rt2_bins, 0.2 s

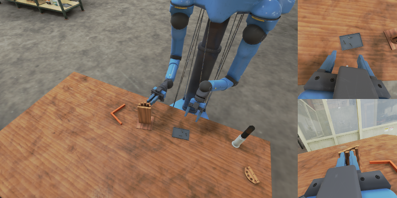R 504 -227 953, 98 -19 3, -19 -98 0, 16. L 439 49 864, 58 -8 -81, -17 -99 -2, 68. Base. Camera 1078 47 1724, -59 -29 -76, -43 90 -1

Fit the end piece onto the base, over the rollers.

0 118 130 128 128 128 128 212 128 128 128 128 128 128 71 128 128 128
